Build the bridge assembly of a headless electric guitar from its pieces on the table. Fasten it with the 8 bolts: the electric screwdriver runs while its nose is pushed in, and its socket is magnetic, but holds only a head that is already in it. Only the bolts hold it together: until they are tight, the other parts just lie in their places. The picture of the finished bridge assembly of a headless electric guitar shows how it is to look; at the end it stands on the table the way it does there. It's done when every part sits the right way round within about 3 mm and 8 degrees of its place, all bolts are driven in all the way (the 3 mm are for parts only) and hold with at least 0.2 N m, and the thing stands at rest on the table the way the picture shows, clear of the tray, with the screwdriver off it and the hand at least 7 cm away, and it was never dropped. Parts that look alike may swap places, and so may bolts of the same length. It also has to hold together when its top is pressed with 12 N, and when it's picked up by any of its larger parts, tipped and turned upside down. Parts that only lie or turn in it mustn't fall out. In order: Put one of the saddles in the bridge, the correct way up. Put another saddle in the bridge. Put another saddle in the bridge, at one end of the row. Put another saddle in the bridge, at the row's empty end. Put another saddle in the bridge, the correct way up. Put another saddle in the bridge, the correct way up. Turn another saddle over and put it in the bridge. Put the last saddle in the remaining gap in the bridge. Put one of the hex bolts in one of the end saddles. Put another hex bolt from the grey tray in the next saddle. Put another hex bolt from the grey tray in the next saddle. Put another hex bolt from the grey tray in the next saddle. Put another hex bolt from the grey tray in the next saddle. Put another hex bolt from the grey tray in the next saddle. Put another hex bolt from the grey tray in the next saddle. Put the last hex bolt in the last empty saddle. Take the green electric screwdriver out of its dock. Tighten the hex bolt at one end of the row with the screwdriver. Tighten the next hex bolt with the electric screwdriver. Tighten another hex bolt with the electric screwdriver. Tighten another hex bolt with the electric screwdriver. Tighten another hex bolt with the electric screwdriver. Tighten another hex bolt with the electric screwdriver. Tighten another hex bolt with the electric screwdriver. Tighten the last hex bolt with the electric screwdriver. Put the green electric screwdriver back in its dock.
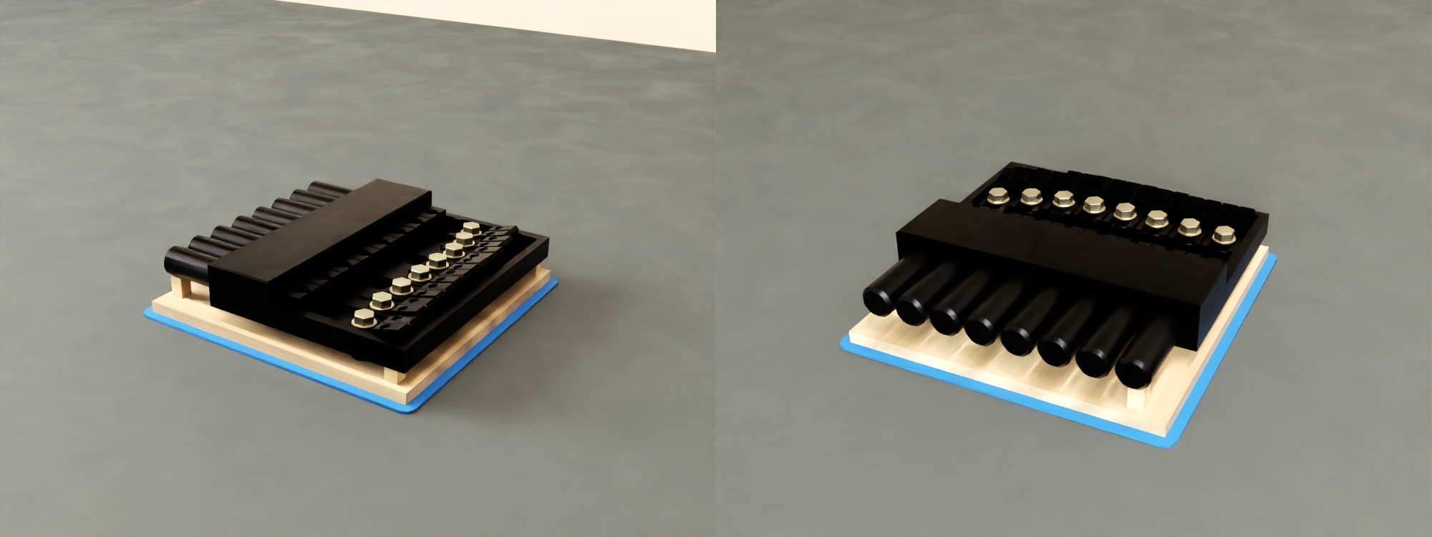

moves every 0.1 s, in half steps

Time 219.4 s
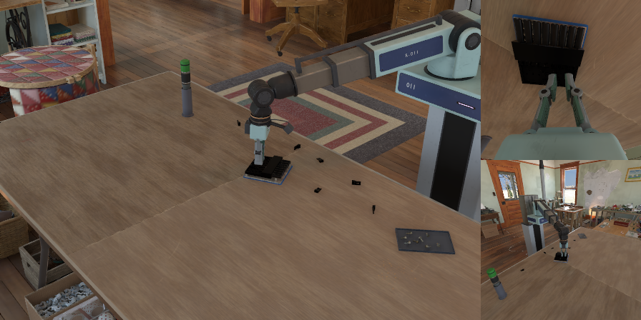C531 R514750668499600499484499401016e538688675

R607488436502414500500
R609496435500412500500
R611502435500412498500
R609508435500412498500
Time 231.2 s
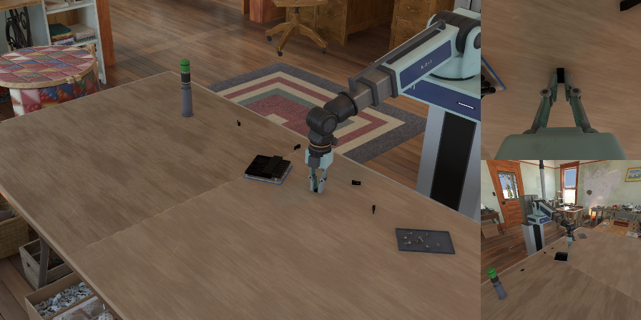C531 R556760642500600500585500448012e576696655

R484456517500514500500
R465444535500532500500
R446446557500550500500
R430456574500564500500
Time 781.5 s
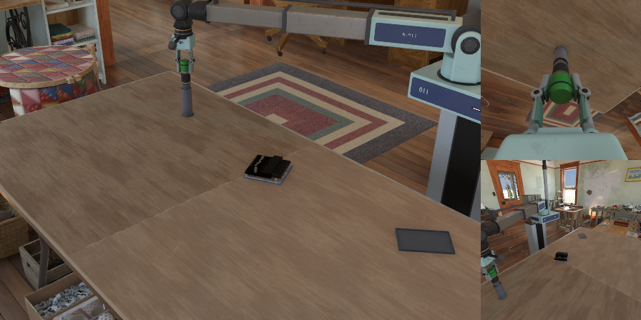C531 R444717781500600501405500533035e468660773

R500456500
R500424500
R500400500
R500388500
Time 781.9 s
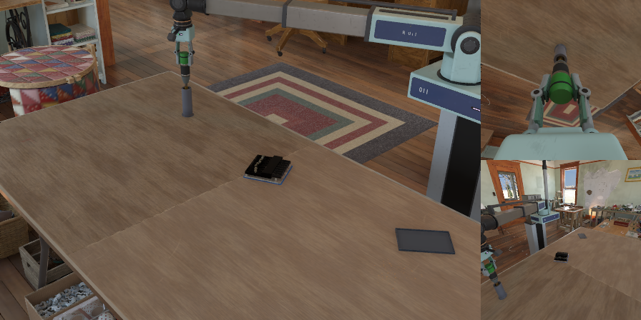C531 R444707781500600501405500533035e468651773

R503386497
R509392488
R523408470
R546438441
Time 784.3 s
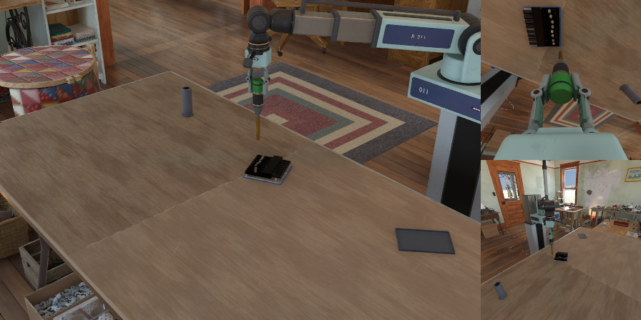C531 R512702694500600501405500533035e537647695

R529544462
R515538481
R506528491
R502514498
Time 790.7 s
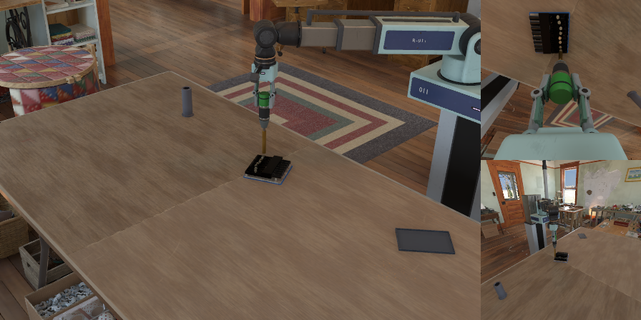C531 R516710689500600501406500533035e541654691

R500504492
R499502494
R499502496
R498502498
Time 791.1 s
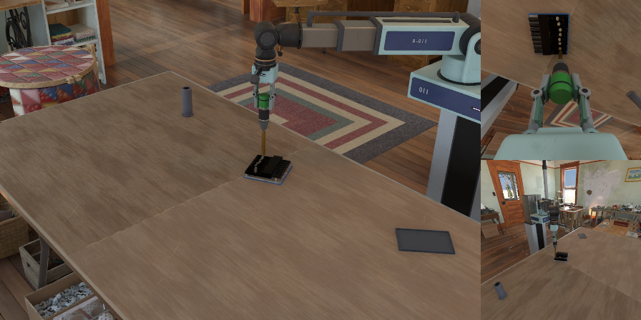C531 R516711688499600501406499533035e541655690

R500504498
R500504500
R500504500
R496504501498500498500
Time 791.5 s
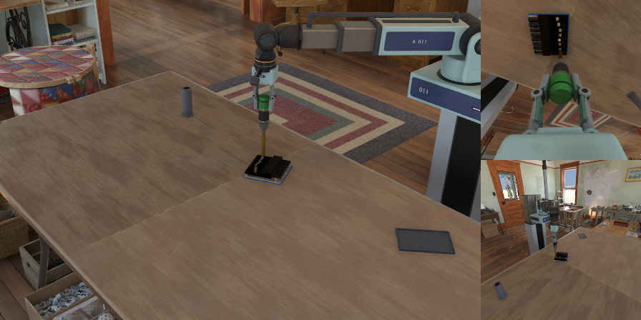C531 R516712687499600501406499533035e541656690

R495506503
R498510502
R500512502
R500512500
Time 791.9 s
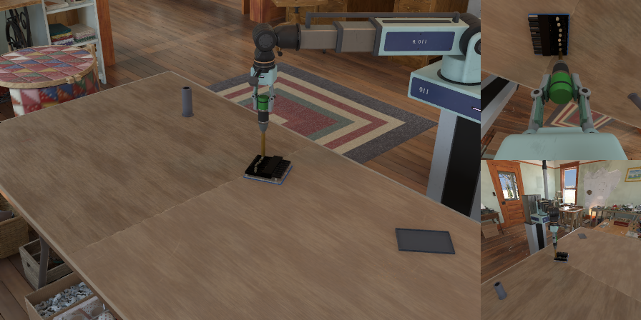C531 R515712688500600501405500533035e540656690

hold
R502508498
R502506498500500502500
hold
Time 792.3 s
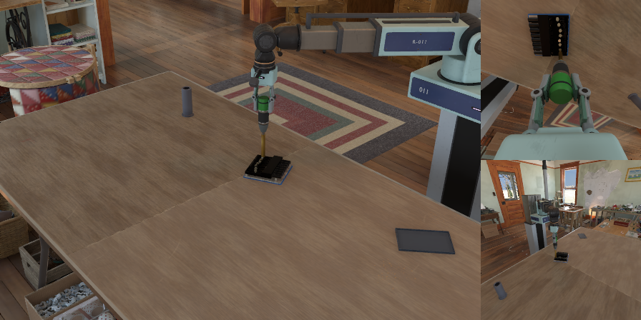C531 R515713688500600500405500533035e540657690

R500508500
R500508500500500500500
hold
hold
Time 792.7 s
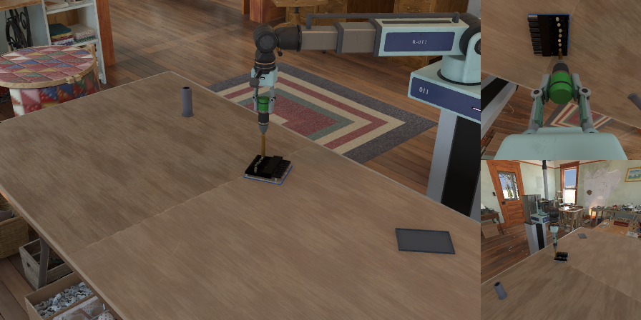C531 R515713688500600500405499533035e541657690

hold
R500508500
hold
hold
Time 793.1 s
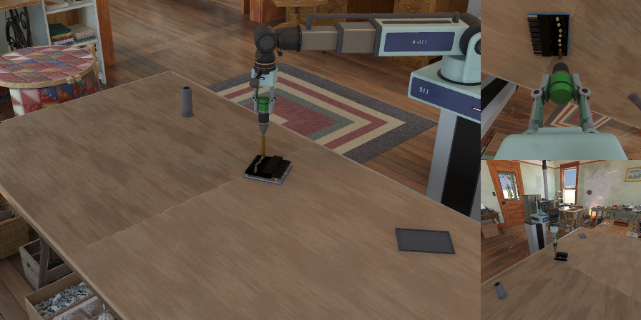C531 R516714688500600500405499533035e541657690

hold
hold
R500508500
hold
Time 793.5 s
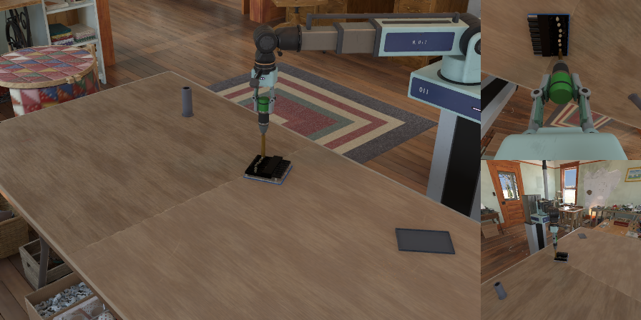C531 R515714688500600500405499533035e541658690

hold
R498508500
hold
R500508500
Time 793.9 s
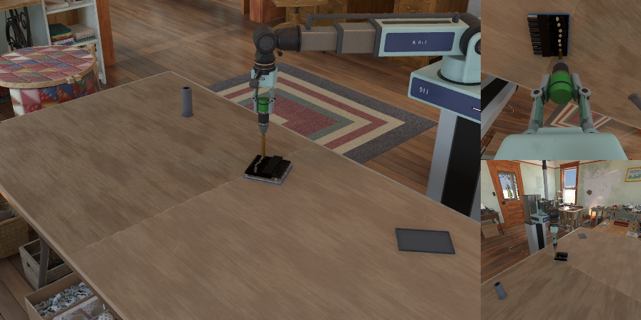C531 R515714688500600500405500533035e540658690

R500508500
hold
hold
hold
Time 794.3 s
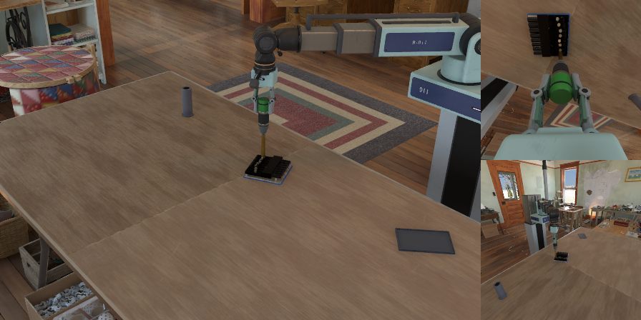C531 R515714688500600500405500533035e540658690

hold
hold
hold
hold
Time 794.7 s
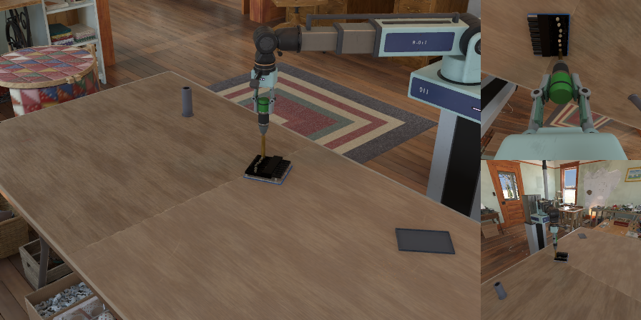C531 R515714688500600501405499532035e540658690

hold
hold
hold
hold
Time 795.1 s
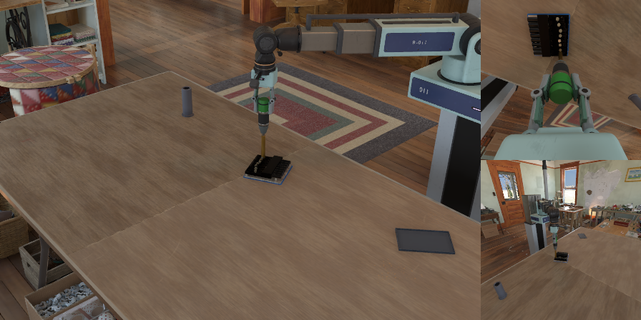C531 R515714688500600500405499532035e540658690

hold
hold
hold
hold
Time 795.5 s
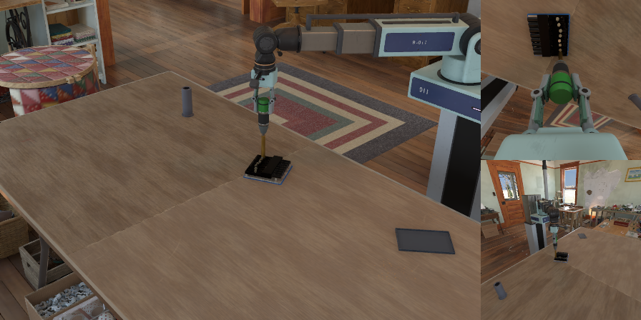C531 R515714688500600500405500533035e540658690

hold
hold
hold
hold
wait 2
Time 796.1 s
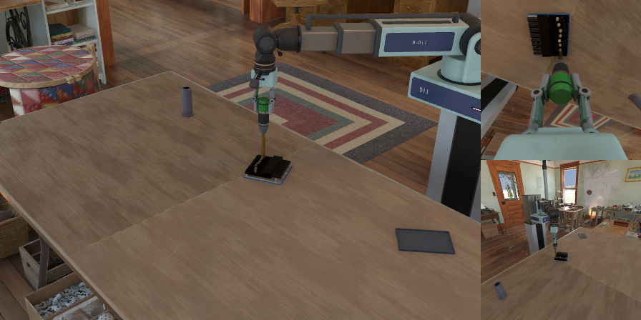C531 R515714688500600500405500533035e540658690

hold
hold
hold
hold
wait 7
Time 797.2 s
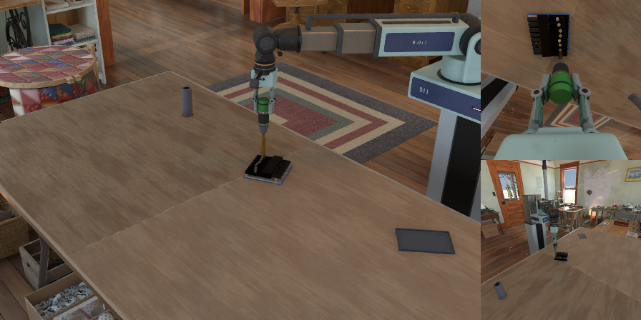C531 R515714688500600500405500533035e540658690

hold
hold
hold
hold
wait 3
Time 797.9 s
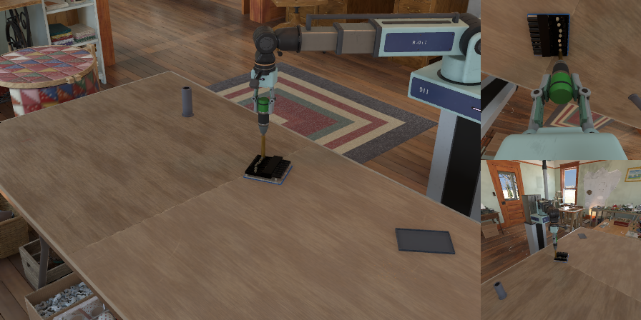C531 R515714688500600500405500533035e540658690

hold
hold
hold
hold
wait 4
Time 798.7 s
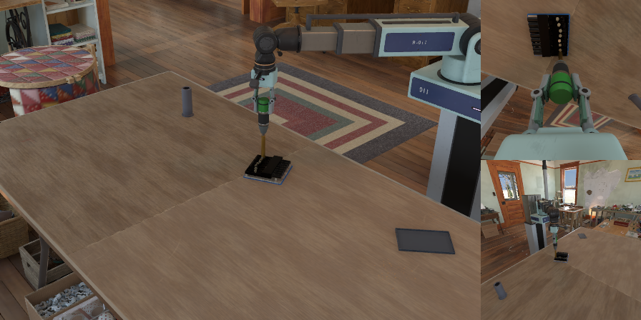C531 R515714688500600500405500533035e540658690

hold
hold
hold
hold
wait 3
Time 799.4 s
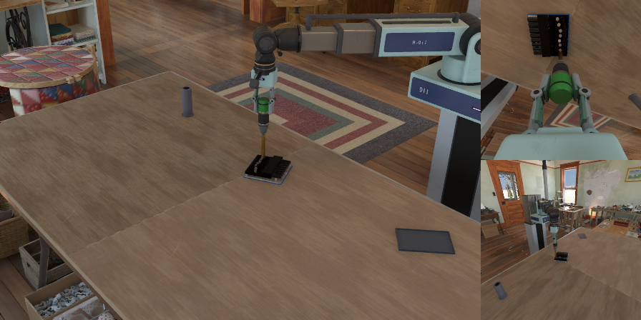C531 R515714688500600500405500533035e540658690

hold
hold
R500500500
R500492500
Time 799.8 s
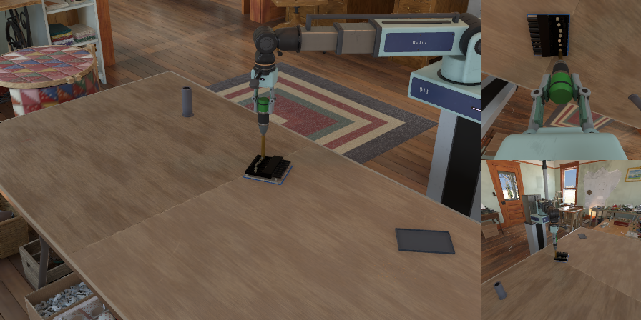C531 R515714688500600500405500533035e540658690

R500482500
R502476502
R503474507496500501500
R502482511491500502500
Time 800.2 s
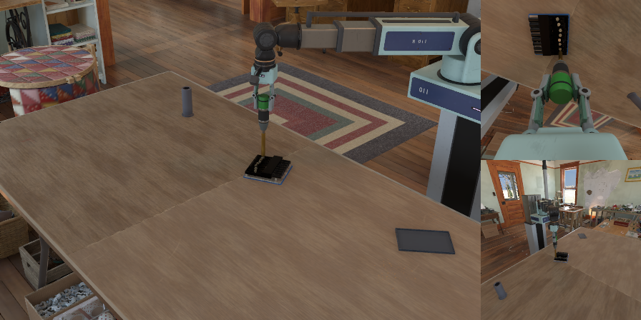C531 R516711688499600500405500533035e541655691

R502492519485500503500
R504498526481500504500
R504500526481500504500
R505502524483500502500
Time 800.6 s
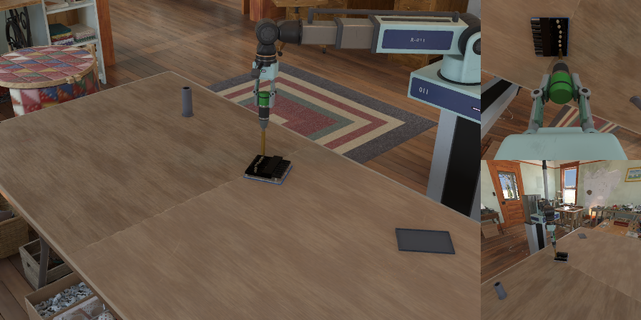C531 R516710692498599490406501533035e542655698

R503500515489500502500
hold
hold
hold
hold
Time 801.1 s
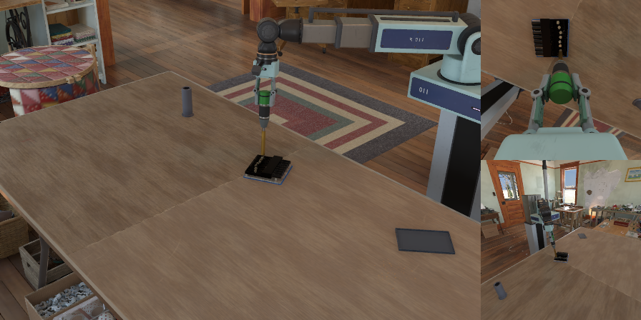C531 R516711693497599485405502533035e543656702

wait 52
R498498498
R497498493
R496498489502500498500
R496500489
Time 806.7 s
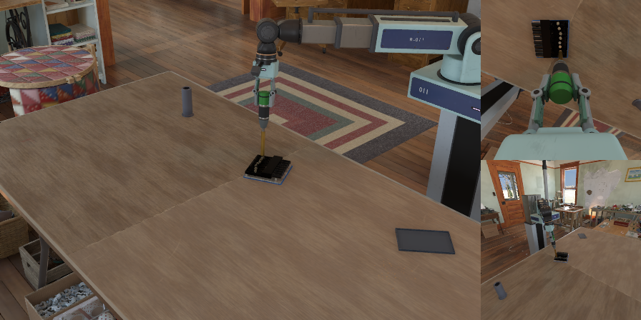C531 R516711692497599486405502533035e543656701

R498502491
R499502496
R498502498
R500502500
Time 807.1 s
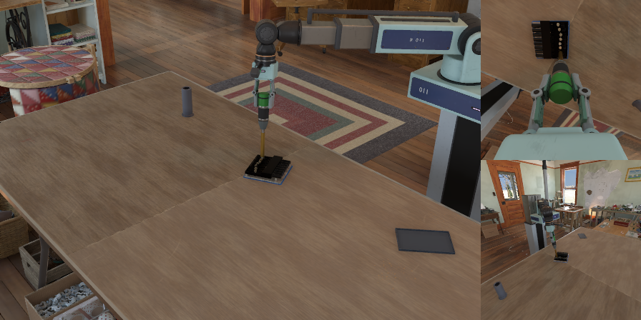C531 R516711691498599487405502533035e542656700

R500504500
R502506502
R502506502498500502500
R502508502
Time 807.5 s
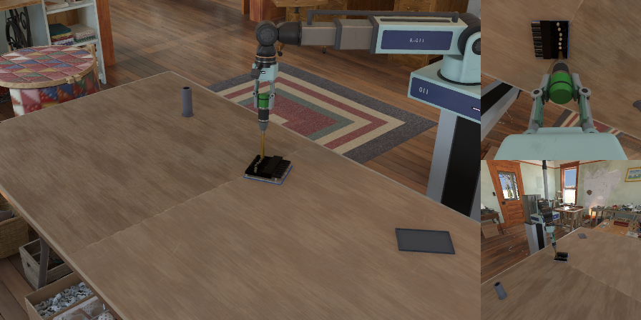C531 R516713692497599486405502533035e542657700

R500508502
R500508500
R500510498
R499508494504500499500
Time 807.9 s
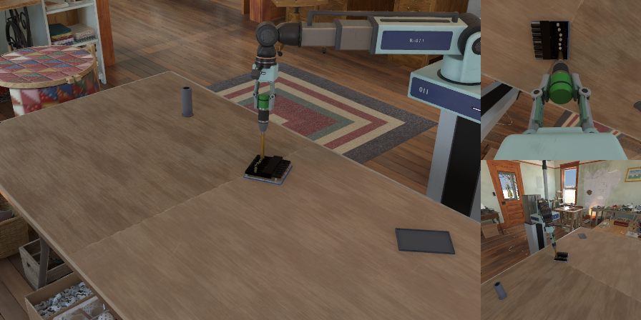C531 R516713692497599485406502533035e542658701

R498506489506500499500
R497504487508500500500
R497504487508500500500
R497504487509500498500
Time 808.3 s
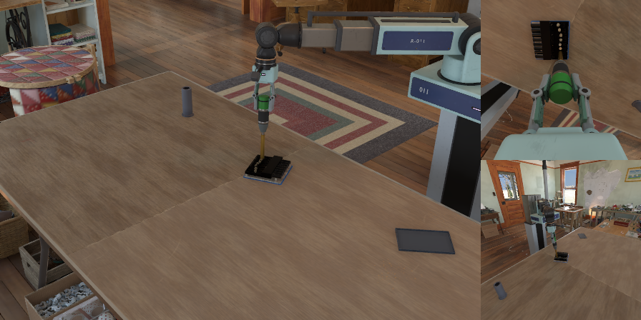C531 R516713690498599489405501532035e542658698

R497504487509502498500
R497504487509502498500
R499504487509500498500
R497506485509500498500
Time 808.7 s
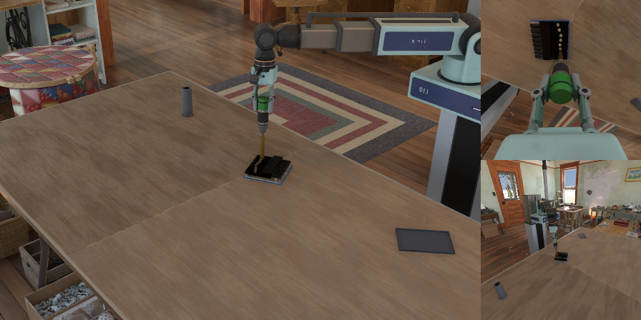C531 R515713687499600494406501533035e541657694

R499506485511500498500
R497504485
R499504487509500498500
R498504489506500499500
